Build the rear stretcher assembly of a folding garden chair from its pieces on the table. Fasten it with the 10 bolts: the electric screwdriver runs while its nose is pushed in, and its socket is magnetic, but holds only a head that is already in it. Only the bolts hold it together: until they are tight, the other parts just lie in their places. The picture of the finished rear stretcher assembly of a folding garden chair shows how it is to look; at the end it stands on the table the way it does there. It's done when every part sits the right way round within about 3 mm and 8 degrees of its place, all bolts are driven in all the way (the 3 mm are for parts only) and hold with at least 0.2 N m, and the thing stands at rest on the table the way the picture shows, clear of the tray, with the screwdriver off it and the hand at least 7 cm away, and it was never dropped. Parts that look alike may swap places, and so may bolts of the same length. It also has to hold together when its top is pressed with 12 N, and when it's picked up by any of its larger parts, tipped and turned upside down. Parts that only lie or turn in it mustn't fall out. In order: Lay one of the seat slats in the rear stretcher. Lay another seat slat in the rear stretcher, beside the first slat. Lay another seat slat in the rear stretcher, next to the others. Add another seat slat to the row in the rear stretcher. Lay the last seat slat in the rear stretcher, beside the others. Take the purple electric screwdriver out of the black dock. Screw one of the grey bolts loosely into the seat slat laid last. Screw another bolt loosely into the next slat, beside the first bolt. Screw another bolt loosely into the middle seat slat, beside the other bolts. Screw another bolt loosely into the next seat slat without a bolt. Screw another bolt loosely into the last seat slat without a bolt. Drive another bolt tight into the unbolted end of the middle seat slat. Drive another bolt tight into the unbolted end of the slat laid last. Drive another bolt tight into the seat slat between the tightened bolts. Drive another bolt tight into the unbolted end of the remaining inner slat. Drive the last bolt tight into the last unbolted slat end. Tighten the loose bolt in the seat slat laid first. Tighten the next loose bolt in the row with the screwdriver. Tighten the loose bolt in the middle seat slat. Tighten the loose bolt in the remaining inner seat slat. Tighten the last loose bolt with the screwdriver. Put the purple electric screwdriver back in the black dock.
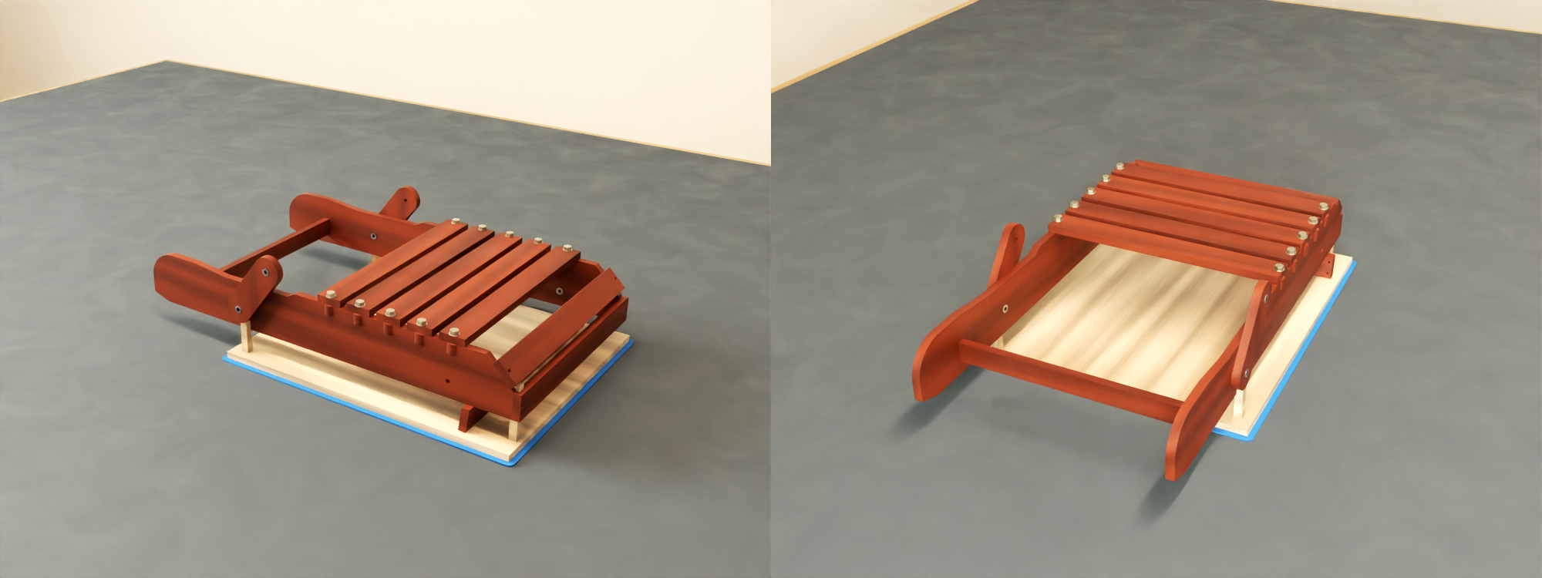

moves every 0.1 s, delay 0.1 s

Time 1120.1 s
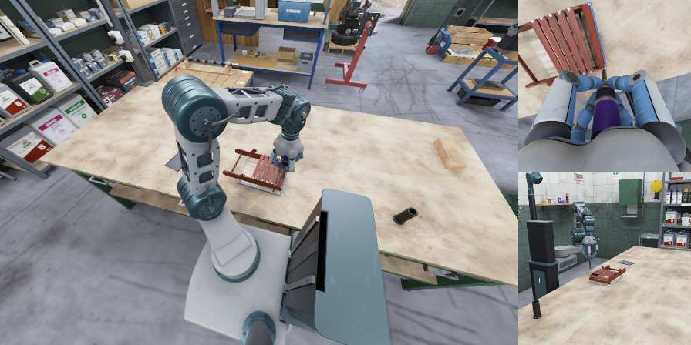C553 R526639359503600500520499402021t500480656i519500656m500520656r481500655e469549321 E425554

Ri463503472r536502474 B432500499
Rt500522487i463503472r536502474 B430500499
Ri463503473r536502474 B430500500
Ri463503473r536502474 B431500500
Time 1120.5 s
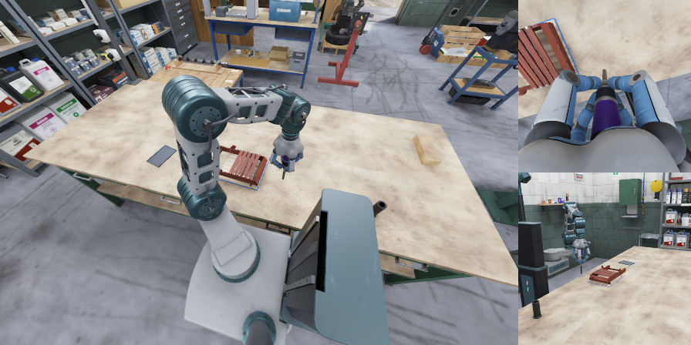C553 R526639359502600500520499402021t500480656i519500656m500520656r481500655e469549321 E425554

Ri463503472r536502474 B433500500
Ri463503472r536502474 B435500499
Ri463503472r536502474 B438500499
Ri463503473r536502474 B443500500
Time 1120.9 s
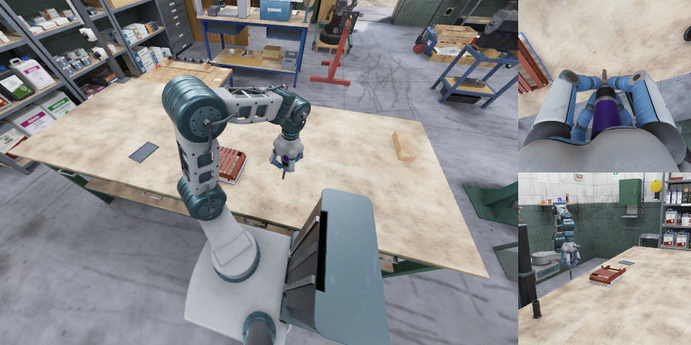C553 R526639359502600500520499402021t500480656i519500656m500520656r481500655e468549321 E425554

Ri463503473r536502474 B448500500
Ri463503473r536502474 B454500500
Ri463503473r536502474 B460500500
Ri463503473r536502474 B467500500
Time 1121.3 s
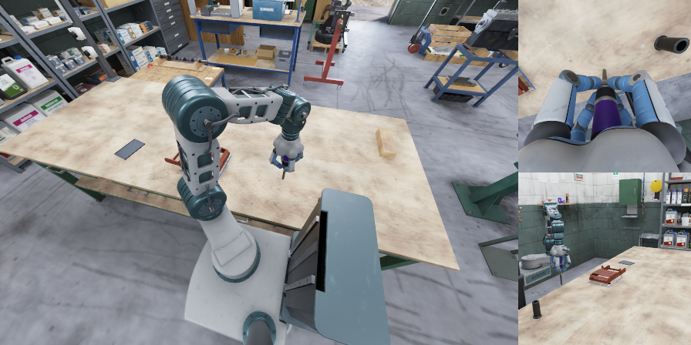C553 R526639359502600500520499402021t500480656i519500656m500520656r481500655e468549321 E425554

Ri463503473r536502474 B474500500
Ri463503473r536502474 B482500500
Ri463503473r536502474 B490500500
Ri463503473r536502474
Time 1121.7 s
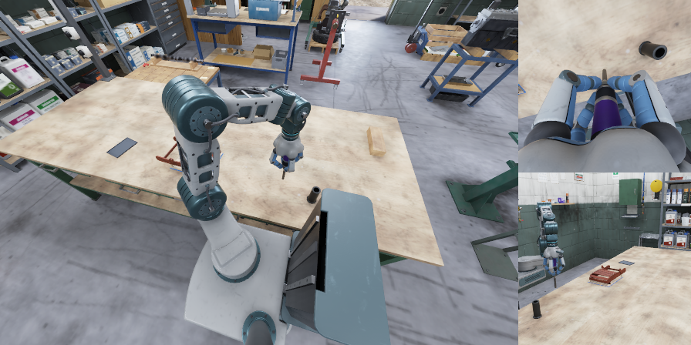C553 R526639359502600500520499402021t500480656i519500656m500520656r481500655e468549321 E425554

Ri463503473r536502474
Ri463503473r536502474
Ri463503473r536503474
Ri463503473r536503474
